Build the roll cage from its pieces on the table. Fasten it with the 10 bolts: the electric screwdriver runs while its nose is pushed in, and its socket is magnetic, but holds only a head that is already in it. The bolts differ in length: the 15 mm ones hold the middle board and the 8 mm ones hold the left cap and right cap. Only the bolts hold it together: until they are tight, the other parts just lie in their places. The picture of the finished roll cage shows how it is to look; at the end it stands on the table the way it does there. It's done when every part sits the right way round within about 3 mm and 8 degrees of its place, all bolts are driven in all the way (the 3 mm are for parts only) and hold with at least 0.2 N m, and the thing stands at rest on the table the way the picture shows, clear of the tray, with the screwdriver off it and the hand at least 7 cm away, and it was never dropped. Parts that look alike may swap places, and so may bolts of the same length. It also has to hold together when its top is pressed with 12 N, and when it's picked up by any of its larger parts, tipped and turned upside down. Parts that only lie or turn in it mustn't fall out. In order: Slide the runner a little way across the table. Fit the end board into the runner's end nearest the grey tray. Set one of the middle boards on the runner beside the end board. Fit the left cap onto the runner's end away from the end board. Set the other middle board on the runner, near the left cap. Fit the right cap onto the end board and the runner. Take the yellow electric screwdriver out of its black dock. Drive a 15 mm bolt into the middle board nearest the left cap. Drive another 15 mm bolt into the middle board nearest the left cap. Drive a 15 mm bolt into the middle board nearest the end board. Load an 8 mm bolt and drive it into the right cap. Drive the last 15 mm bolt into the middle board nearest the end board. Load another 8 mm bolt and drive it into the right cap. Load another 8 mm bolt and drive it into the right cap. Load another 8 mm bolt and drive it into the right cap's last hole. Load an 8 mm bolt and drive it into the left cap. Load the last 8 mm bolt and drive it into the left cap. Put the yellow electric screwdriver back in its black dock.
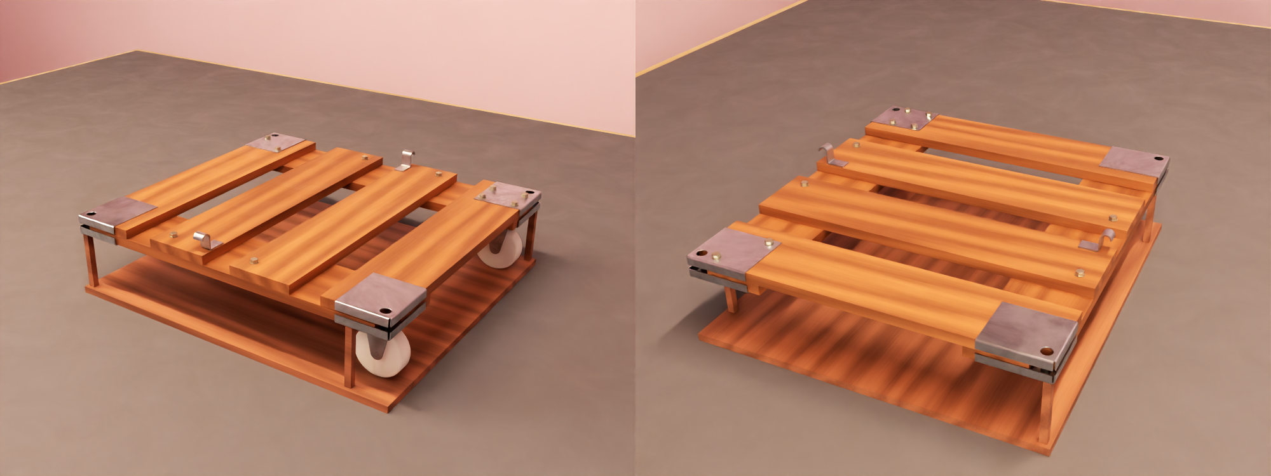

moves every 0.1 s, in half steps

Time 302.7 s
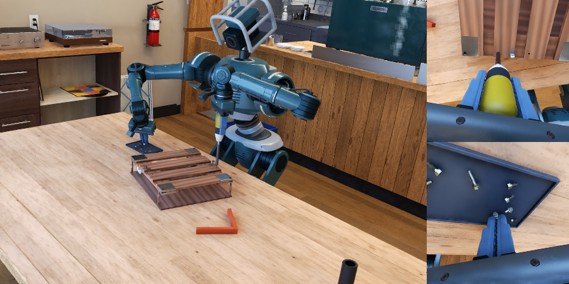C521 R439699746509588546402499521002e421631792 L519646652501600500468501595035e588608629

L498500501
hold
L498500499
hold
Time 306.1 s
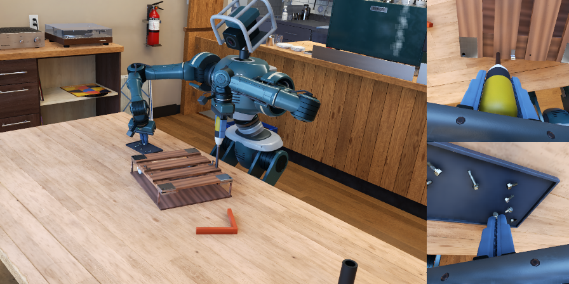C521 R439699746509588546402499521002e421631792 L519649652501600500468500595035e588610629

L501508502
L499508502
L498508501
hold
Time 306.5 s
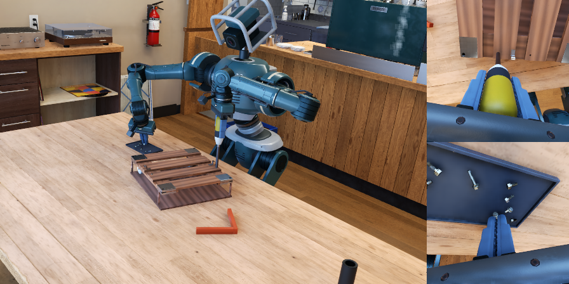C521 R439699746509588546402499521002e421631792 L519650653501600499467501595035e588610629

hold
L500508500
hold
hold
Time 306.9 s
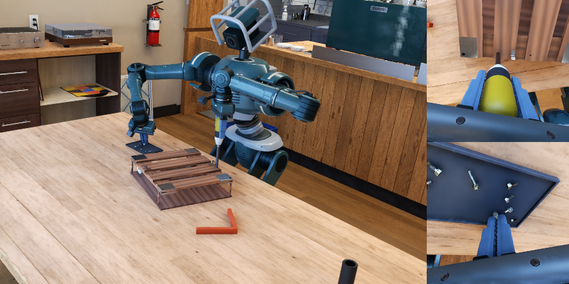C521 R439699746509588546402499521002e421631792 L519650652501600499467501595035e588610629

hold
hold
Le479578492
Re500500500
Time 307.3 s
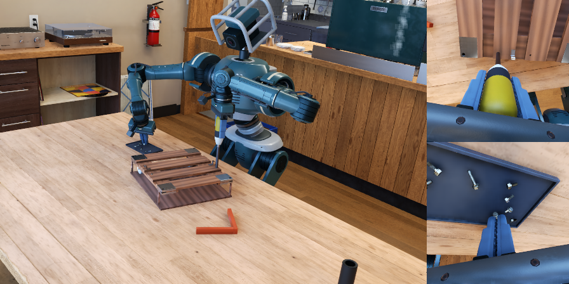C521 R439699746509588546402499521002e420632792 L519650653501600499468501595035e586614628

L499508498e491544496
hold
hold
L498506501
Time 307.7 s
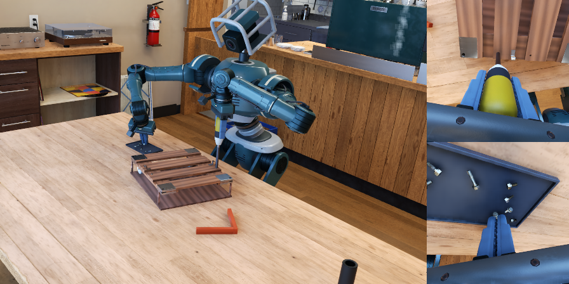C521 R439699745509588546402499521002e420632792 L519650652501600500468501595035e585619628

R501500502
R501494502
R500482500
R498466494497500497500 L500508500
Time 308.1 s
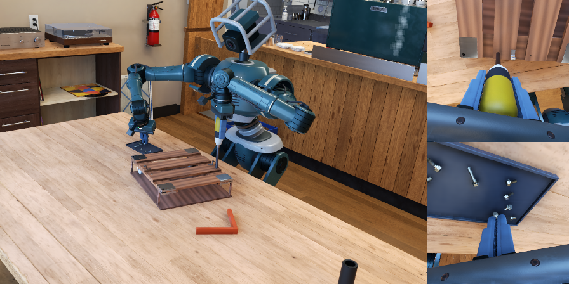C521 R439698746509588546402499521002e420632793 L519650652501600499468501595035e585619628

R501456487491496492500
R508458471480488483500
R516466454468482474500
R522476438453476468500 L498508501
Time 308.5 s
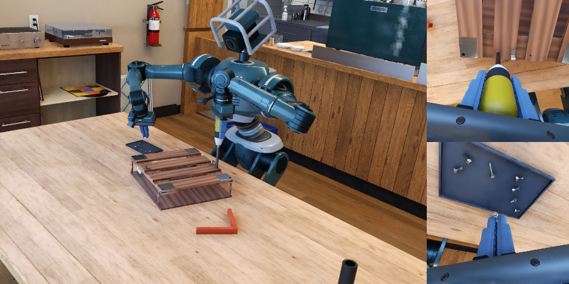C521 R441690740517592534402513513002e420629795 L519650652501600500468501595035e585620628

R527484428444470464500
R530488423436466464500 L500508500
R526488426433468469500
R526486426430468474500 L500508500
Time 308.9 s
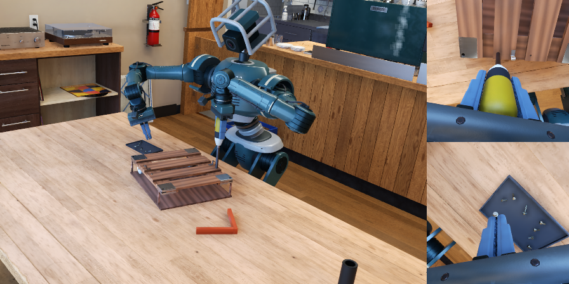C521 R446686725536593499409535479002e421632800 L519650652501600500467501595035e585620628

R528484423428470481500
R529482419423470485500
R528480417420472490500e510528520
R522482425426478494500 L498510501
